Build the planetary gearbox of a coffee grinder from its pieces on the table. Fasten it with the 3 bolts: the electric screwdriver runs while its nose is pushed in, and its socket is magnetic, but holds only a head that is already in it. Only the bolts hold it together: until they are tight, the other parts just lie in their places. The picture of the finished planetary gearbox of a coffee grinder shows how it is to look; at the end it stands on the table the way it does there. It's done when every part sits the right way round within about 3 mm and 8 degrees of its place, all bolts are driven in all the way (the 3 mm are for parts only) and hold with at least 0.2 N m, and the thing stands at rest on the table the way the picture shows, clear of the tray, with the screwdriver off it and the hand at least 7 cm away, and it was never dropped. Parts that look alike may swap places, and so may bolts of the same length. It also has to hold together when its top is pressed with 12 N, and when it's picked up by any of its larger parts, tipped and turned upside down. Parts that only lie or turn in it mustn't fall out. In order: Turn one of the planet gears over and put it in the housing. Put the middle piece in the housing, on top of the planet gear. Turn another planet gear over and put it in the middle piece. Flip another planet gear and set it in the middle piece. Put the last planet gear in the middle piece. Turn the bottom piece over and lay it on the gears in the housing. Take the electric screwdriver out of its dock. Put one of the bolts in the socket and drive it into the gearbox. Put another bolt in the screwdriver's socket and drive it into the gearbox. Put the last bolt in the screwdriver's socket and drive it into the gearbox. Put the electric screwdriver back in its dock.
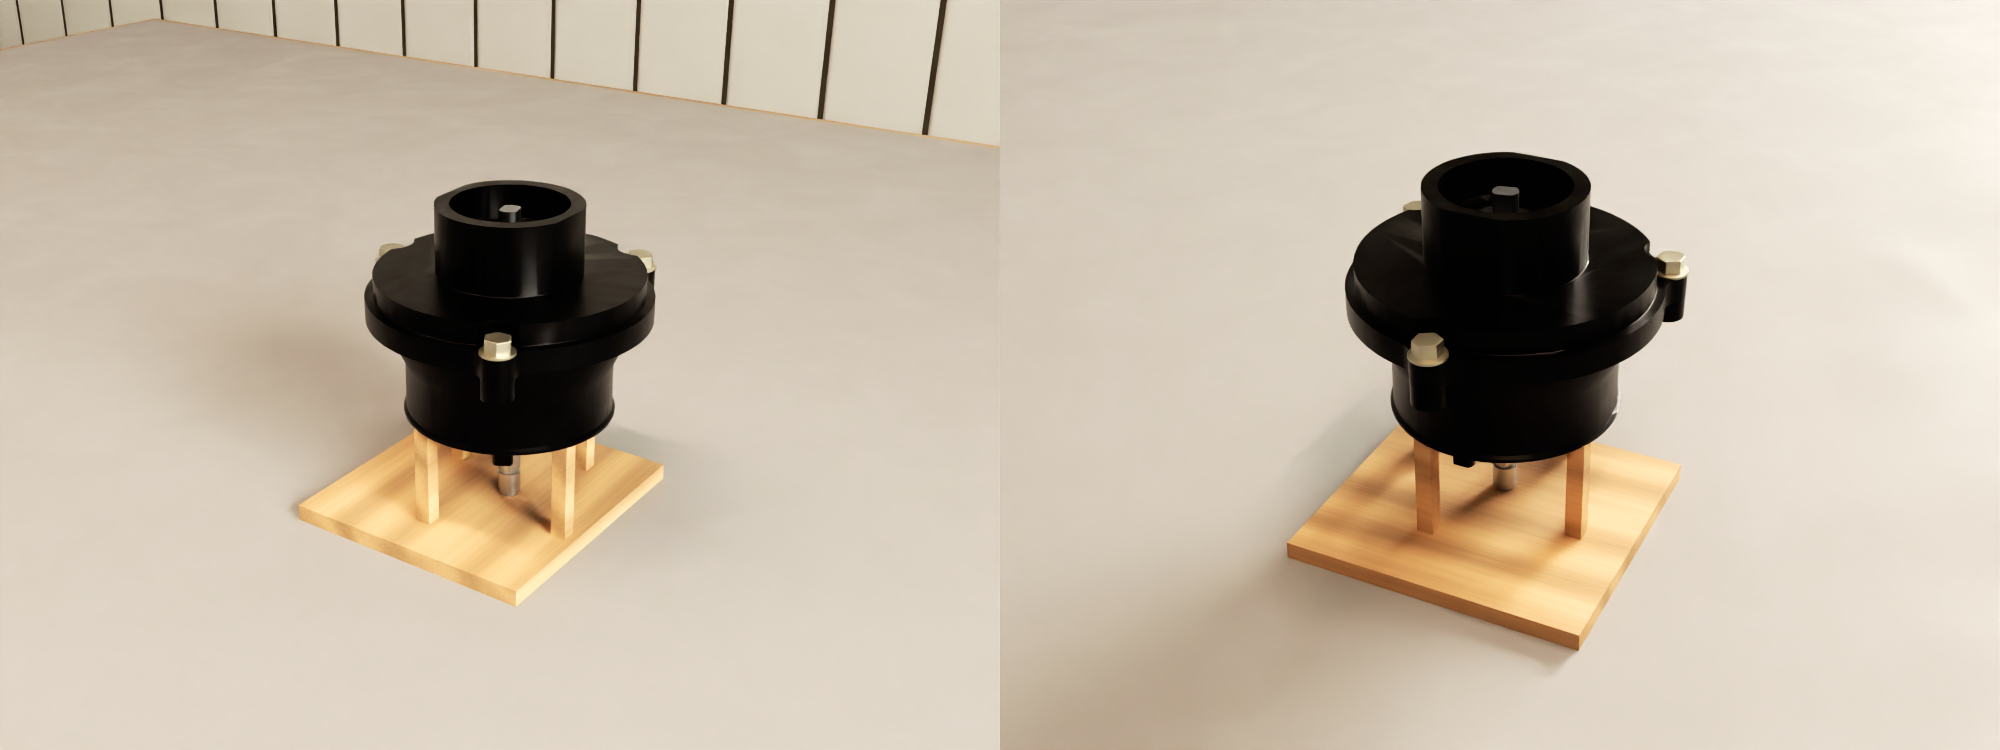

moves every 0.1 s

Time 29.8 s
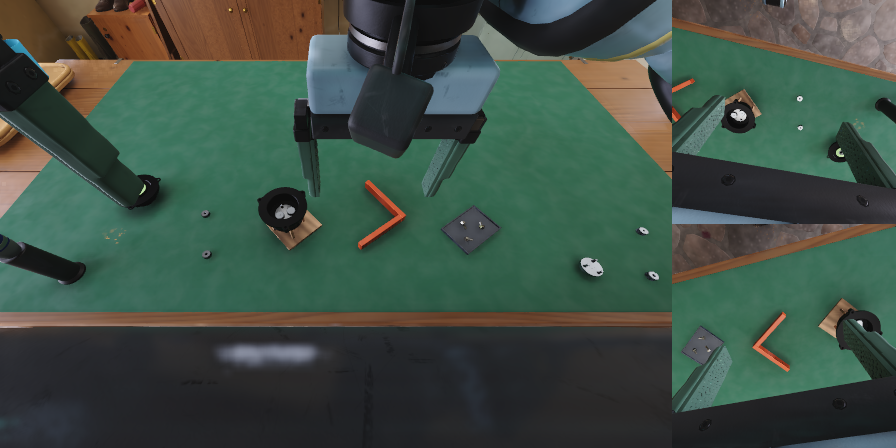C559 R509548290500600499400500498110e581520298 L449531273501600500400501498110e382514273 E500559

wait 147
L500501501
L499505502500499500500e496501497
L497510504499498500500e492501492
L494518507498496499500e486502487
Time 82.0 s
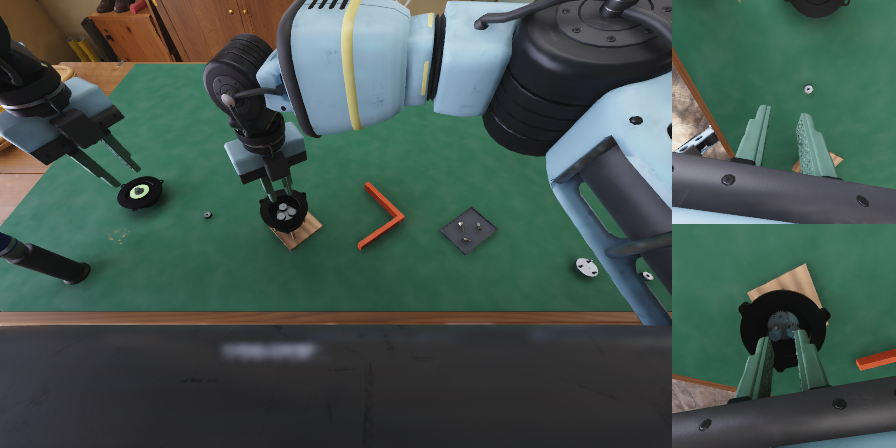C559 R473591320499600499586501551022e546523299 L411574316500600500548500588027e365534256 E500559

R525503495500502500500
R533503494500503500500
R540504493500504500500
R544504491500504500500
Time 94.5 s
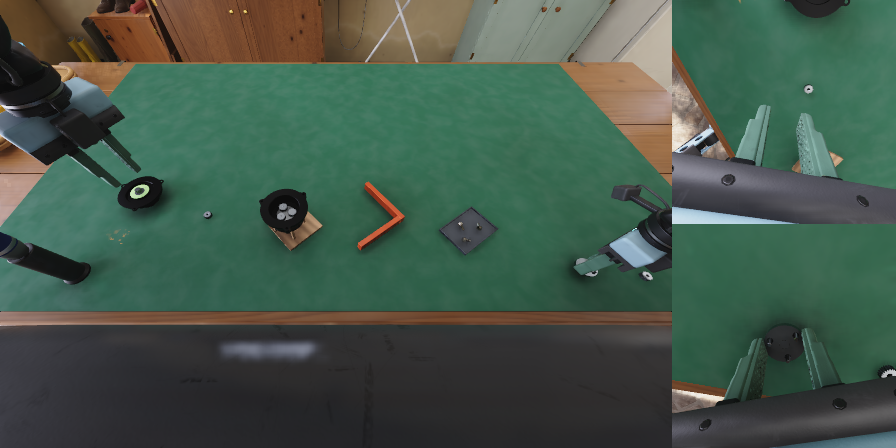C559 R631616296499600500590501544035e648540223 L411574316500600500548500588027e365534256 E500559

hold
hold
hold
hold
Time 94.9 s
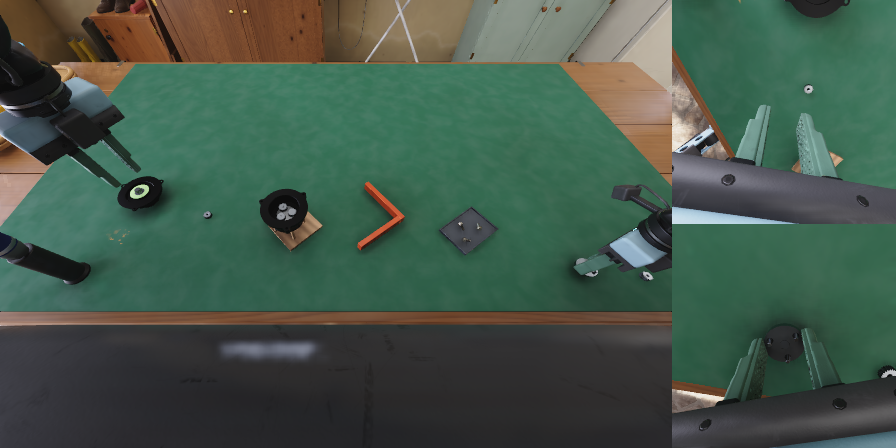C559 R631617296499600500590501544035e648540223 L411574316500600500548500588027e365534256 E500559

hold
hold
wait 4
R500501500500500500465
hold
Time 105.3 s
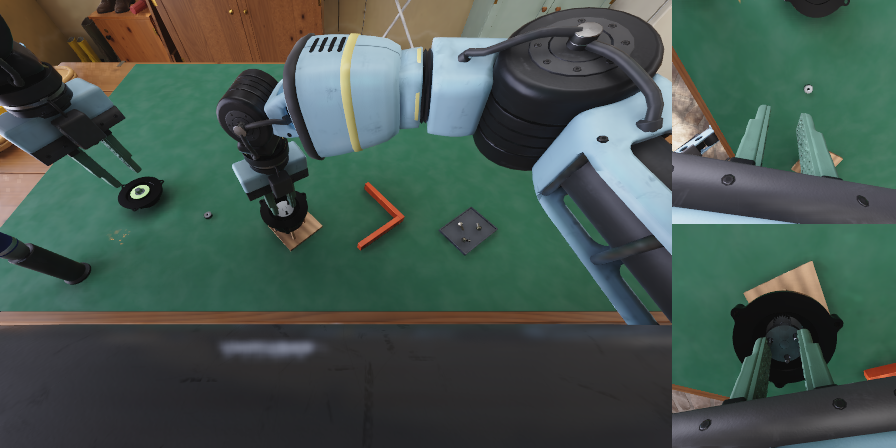C559 R473600319499600499584501554028e546528300 L411574316500600500548500588027e365533256 E500559

R501501500500497500500
R500502501500499500500
R500502501500502500500
R499501501500504500500
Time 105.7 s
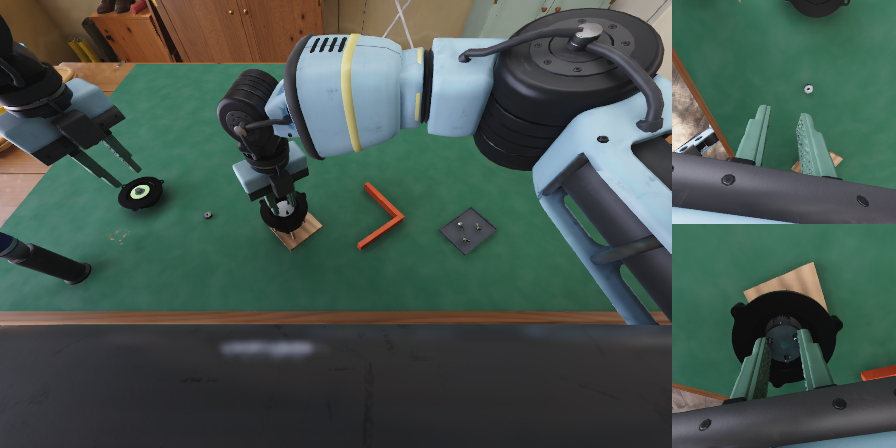C559 R473600319499600499583502555028e546529300 L411574316500600500548500588027e365533256 E500559

R499501500500505500500
R500502499500506500500
R500502499500505500500
hold
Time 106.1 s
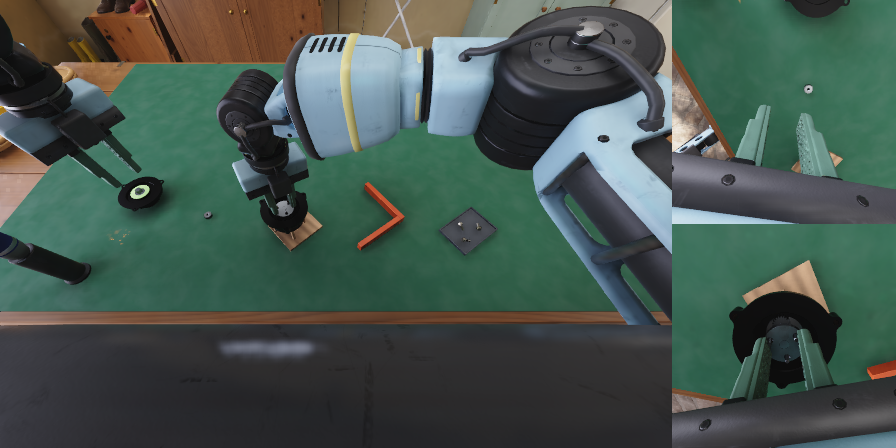C559 R473600319499600499587501549028e545528300 L411574316500600500548500588027e365533256 E500559

R501501499
R501501500499499500500
R500501500500496500500
R500502501500496500500
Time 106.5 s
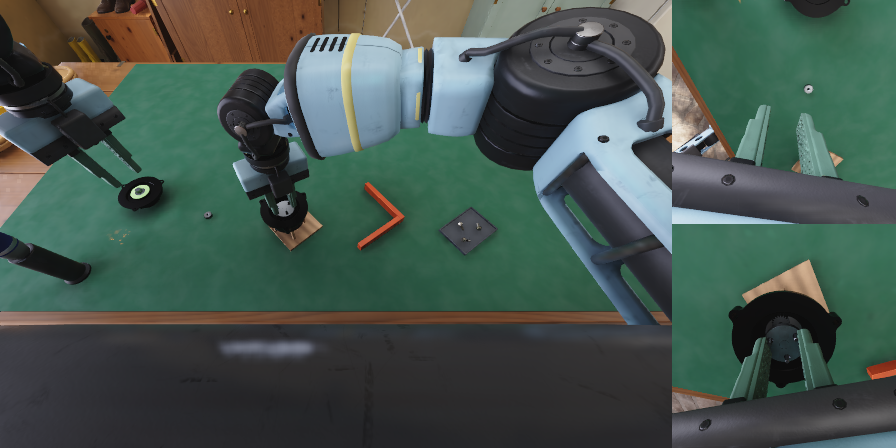C559 R473600319499600499586501551028e546529300 L411574316500600500548500588027e365533256 E500559

R500501500
hold
hold
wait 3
Re503516502
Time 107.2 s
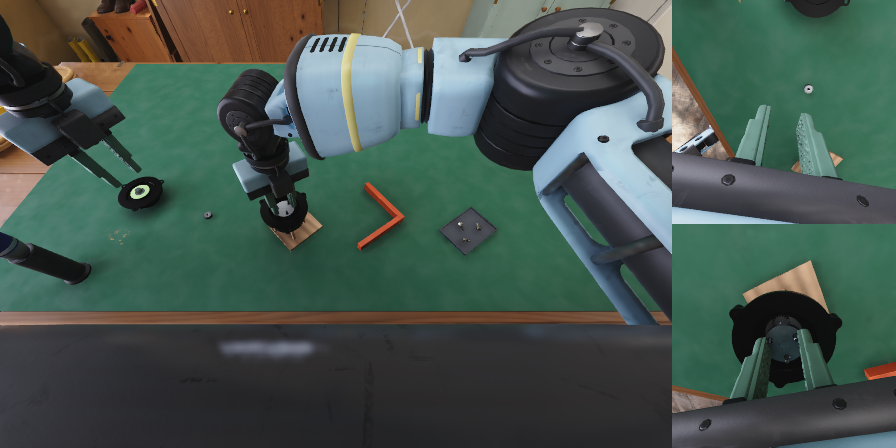C559 R473600319499600499585501552028e546529300 L411574316500600500548500588027e365533256 E500559

hold
hold
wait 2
R500500500
R500499500
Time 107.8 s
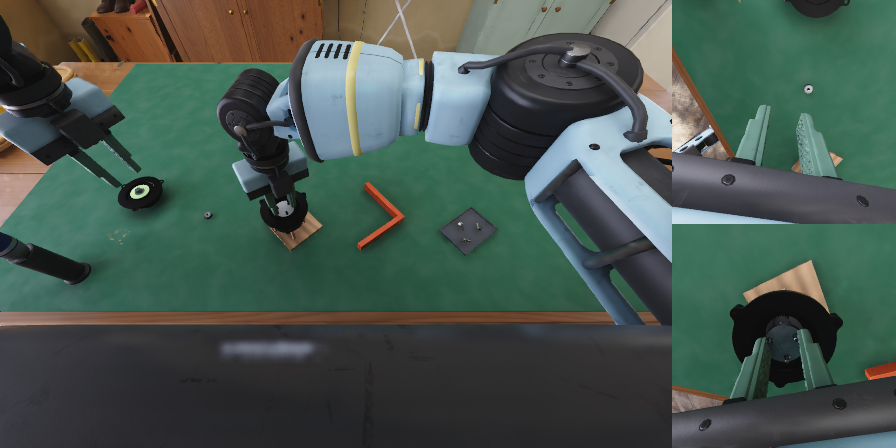C559 R473600319499600499585502552028e547532300 L411574316500600500548500588027e365533256 E500559

R500498501
hold
R500499500
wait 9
R499502500500499500500
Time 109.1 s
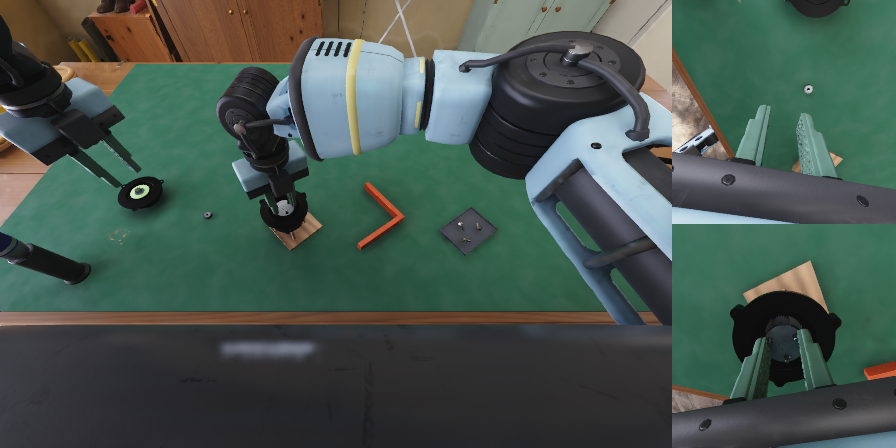C559 R473599319499600499585502552028e547532300 L411574316500600500548500588027e365533256 E500559

R500503500
R500504500
R500506500
R500500500
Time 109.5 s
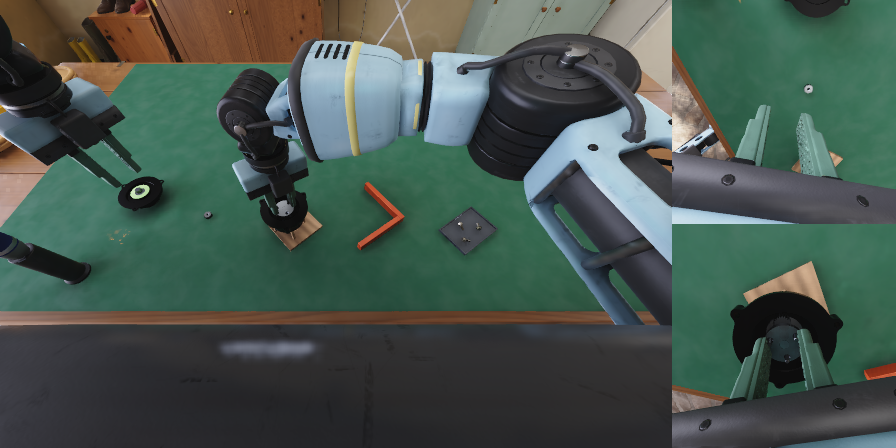C559 R472600320499600499585502553028e546533300 L411574316500600500548500588027e365533256 E500559

hold
hold
hold
hold
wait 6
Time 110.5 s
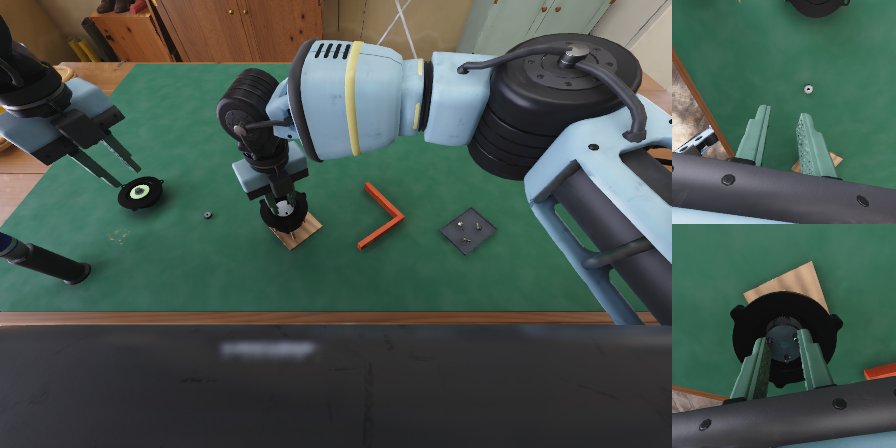C559 R473600319499600499585502553028e546532300 L411574316500600500548500588027e365533256 E500559

R500500499500498500500
R500501499500496500500
R500502500500497500500
R501502501500498500500
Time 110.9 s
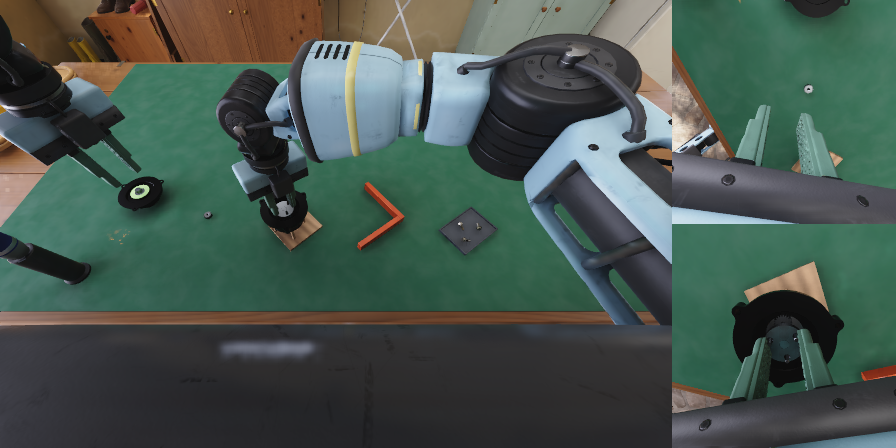C559 R473600319499600499583502556028e546533300 L411574316500600500548500588027e365533256 E500559

R500502501500500500500
R500502501500502500500
R500502501500504500500
R500501500500505500500
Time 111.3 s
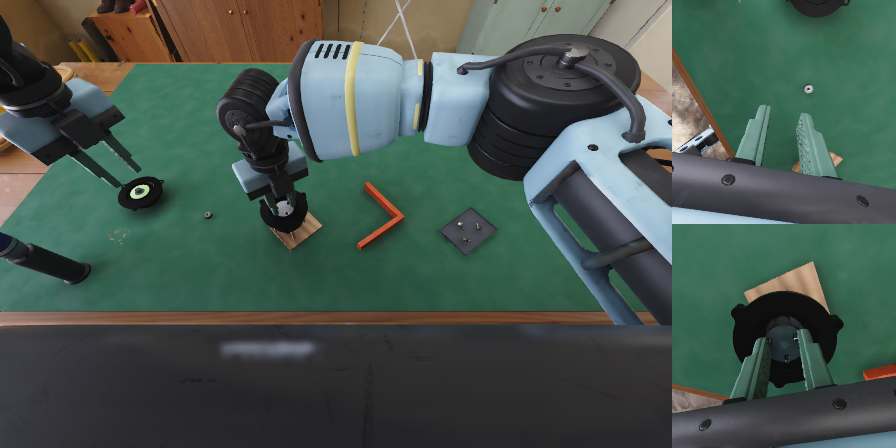C559 R473600319499600499585502553028e546533300 L411574316500600500548500588027e365533256 E500559

R500502500500505500500
R500502500500505500500
hold
R501501500500500500500
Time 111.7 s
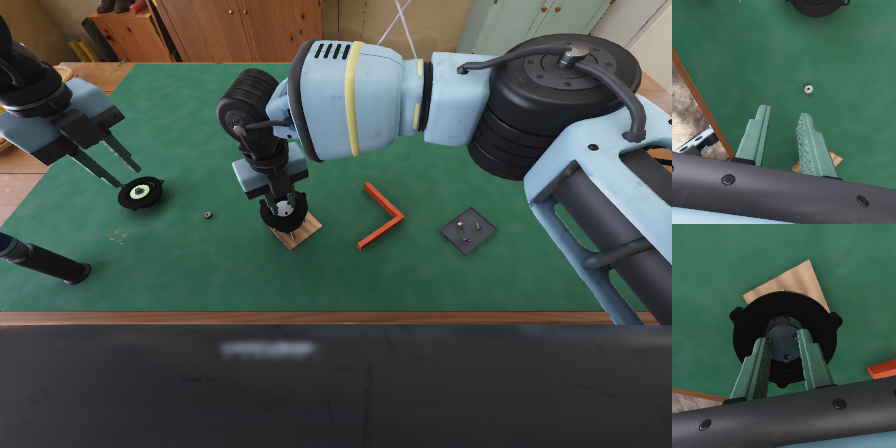C559 R473600319499600499587502549028e546532300 L411574316500600500548500588027e365533256 E500559

R501501500500498500500
R500502501500496500500
hold
R500501500500498500500
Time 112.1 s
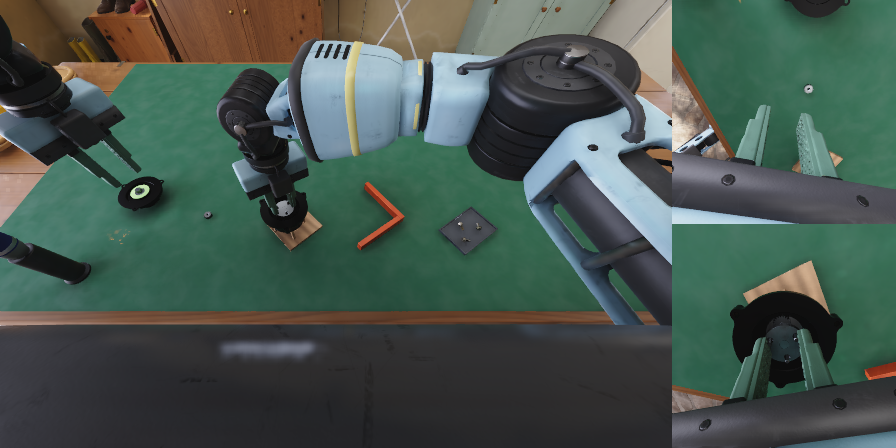C559 R473600319499600499585502552028e546533300 L411574316500600500548500588027e365533256 E500559

hold
hold
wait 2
Re501513501
hold
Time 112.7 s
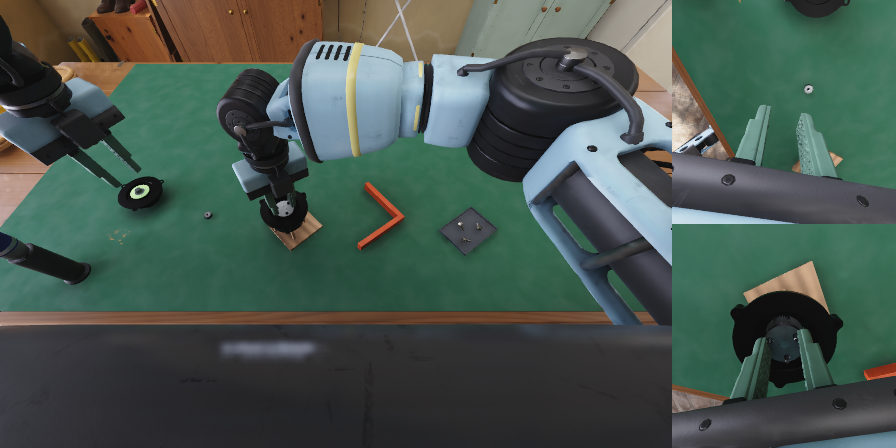C559 R473600319499600499585501553028e547535300 L411574316500600500548500588027e365533256 E500559

hold
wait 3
R500500500
R500499500
R500498500
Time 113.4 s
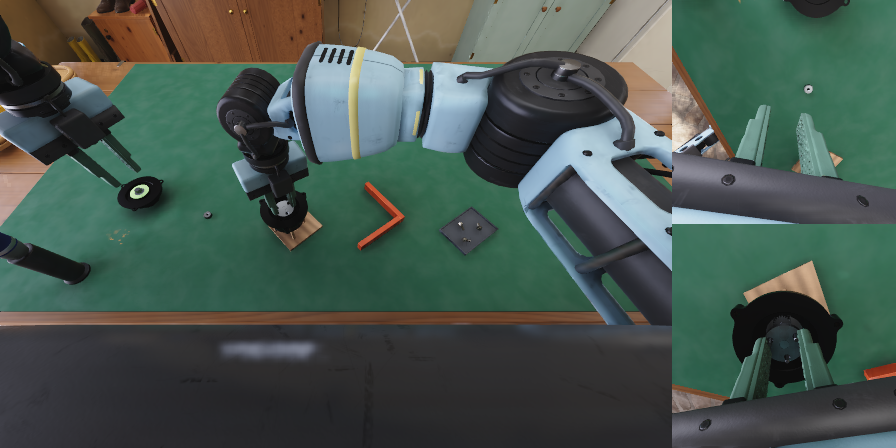C559 R473600319499600499585502553028e547535300 L411574316500600500548500588027e365533256 E500559

hold
R500498500
R500499500
hold
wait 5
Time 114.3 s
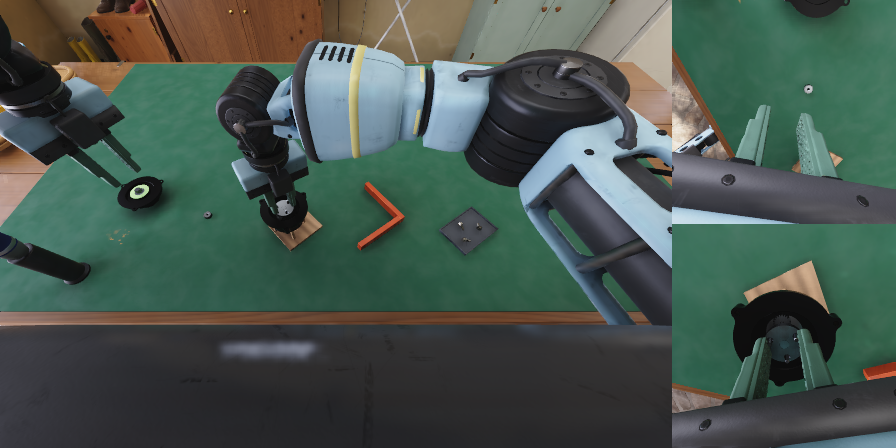C559 R473599319499600499585502553028e547535300 L411574316500600500548500588027e365533256 E500559

R500500500500499500500
R499500500500497500500
R499501500500495500500
R499502500500494500500
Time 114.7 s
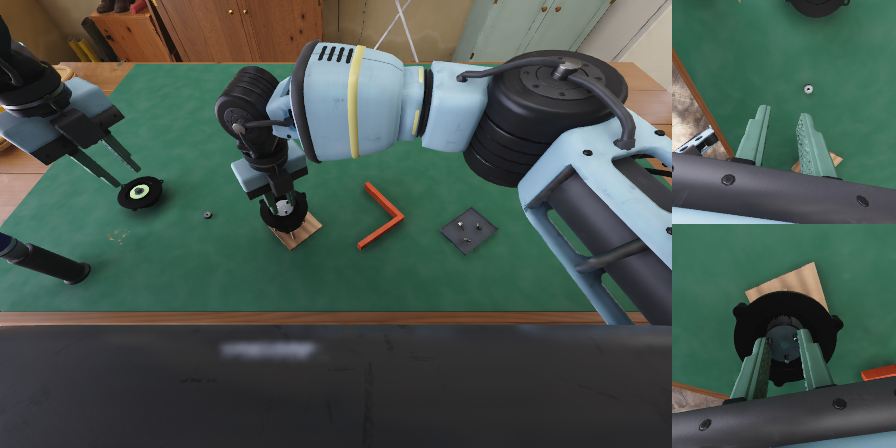C559 R472599319499600499582502557028e547535300 L411574316500600500548500588027e365533256 E500559

R500503500500496500500
R500504500500498500500
R500505500
R500500500
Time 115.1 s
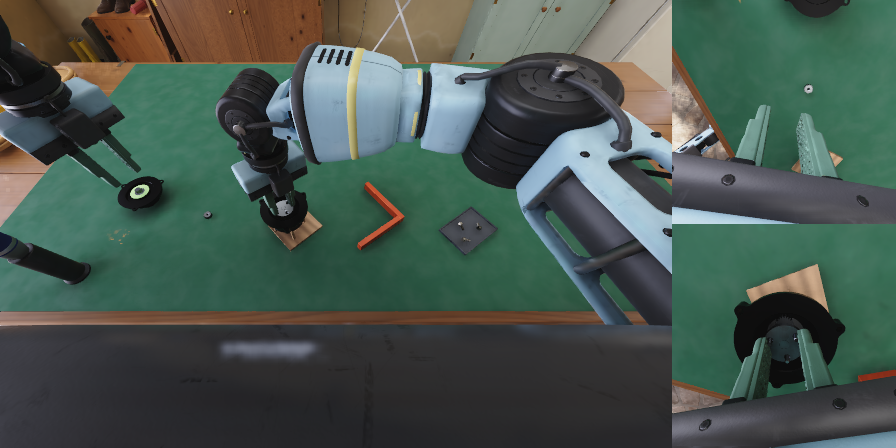C559 R472600319499600499580502560028e546536300 L411574316500600500548500588027e365533256 E500559

hold
hold
hold
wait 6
R501500500500499500500
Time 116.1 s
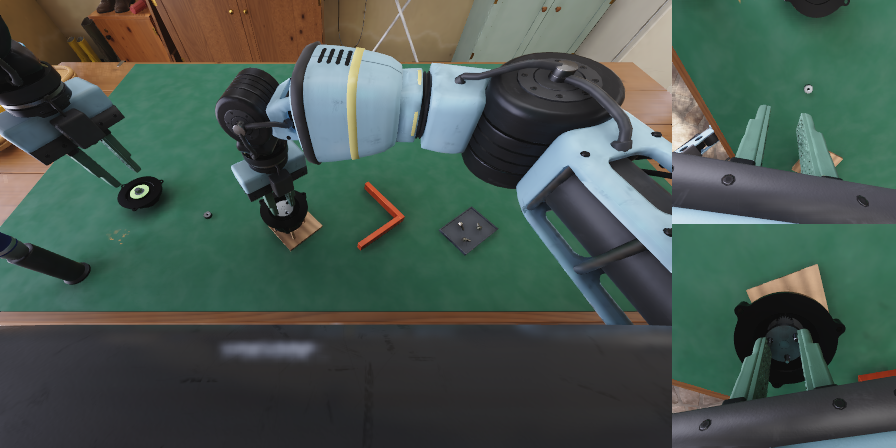C559 R472600319499600499580502560028e547536300 L411574316500600500548500588027e365533256 E500559

R501501500500497500500
R501501500500496500500
R501502500500497499500
R500502500
